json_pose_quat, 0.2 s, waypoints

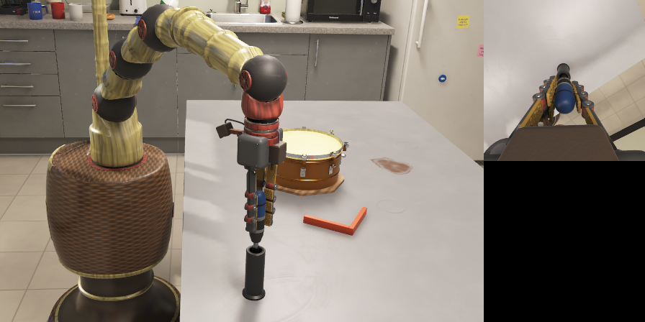R 389 -689 179, 0 -1 -100, -57 -82 1, 30. Base. Camera 264 -1623 694, 9 92 -39, 100 -8 3
{"arm": {"position": [0.389, -0.689, 0.179], "rotation": [0.007, 0.954, -0.299, 0.000], "gripper": 0.030}, "base": [0.000, 0.000, 0.000]}

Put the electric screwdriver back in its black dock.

{"arm": {"position": [0.390, -0.688, 0.177], "rotation": [0.006, 0.954, -0.299, 0.000], "gripper": 0.001}}
